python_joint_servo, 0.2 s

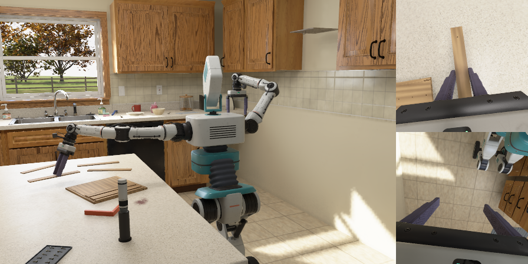R joints -12 136 36 90 -44 103 -153, 382 -333 312, 0 0 -100, 1 100 0, 128. L joints 58 95 -57 45 69 -81 -118, 187 894 63, -15 39 -91, 94 35 0, 37. Torso joints 202. Base. Camera -1856 887 594, 91 -37 -16, -38 -92 -1
right.servo_j([-0.216, 2.366, 0.635, 1.578, -0.771, 1.798, -2.679])
right.gripper.move(0.128)
left.servo_j([1.011, 1.662, -0.992, 0.784, 1.203, -1.410, -2.059])
left.gripper.move(0.037)
torso.move(0.202)
base.move(0.000, 0.000, 0.000)

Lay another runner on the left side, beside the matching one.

right.servo_j([-0.207, 2.361, 0.634, 1.586, -0.771, 1.800, -2.675])
left.servo_j([1.009, 1.671, -0.999, 0.792, 1.215, -1.405, -2.056])
left.gripper.move(0.000)
base.move(-0.013, 0.000, 0.000)
